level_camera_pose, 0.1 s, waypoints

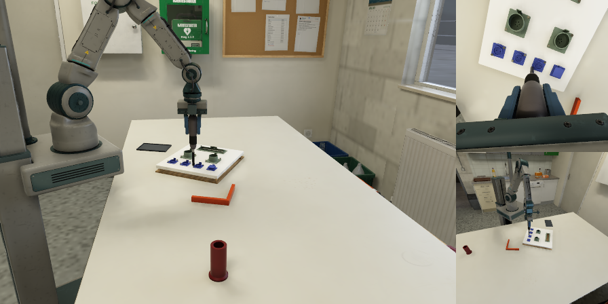R -131 384 1282, 0 100 1, 100 0 5, 34. Base. Camera 569, 1 34 94, 100 -2 0
R467596570500600501600500505034 B500500500

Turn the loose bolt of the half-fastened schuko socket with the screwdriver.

R468596570500600500600500505024
